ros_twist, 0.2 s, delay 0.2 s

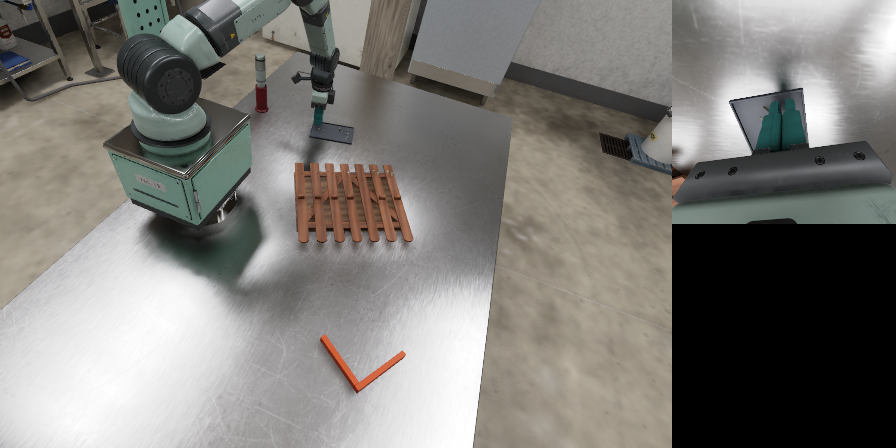R 142 489 29, -1 0 -100, -26 97 0, 6. Camera 527 -560 773, -16 64 -75, 92 37 12

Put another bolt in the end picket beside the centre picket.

twist: {linear: {x: 0.050, y: -0.067, z: 0.052}, angular: {x: -0.13, y: 0.38, z: 0.54}}
gripper: {position: 0.000}
